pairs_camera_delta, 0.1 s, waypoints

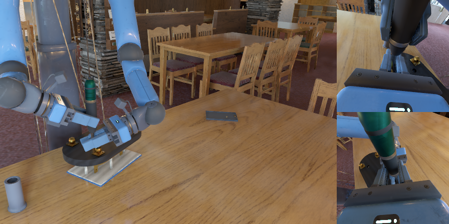R -218 21 867, 75 31 58, 46 38 -80, 30. L -239 93 889, -87 40 -29, -45 -38 81, 14. Base. Camera 573, 3 -92 -38

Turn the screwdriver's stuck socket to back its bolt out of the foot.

R: position x=-4 y=-1 z=+0 rotation rx=-0.8 ry=+0.7 rz=-1.8 grip=-30 | L: position x=-1 y=+0 z=+0 rotation rx=-0.1 ry=-1.0 rz=-1.5 grip=-14 | base forward=+0 left=+0 turn_left=+0.0
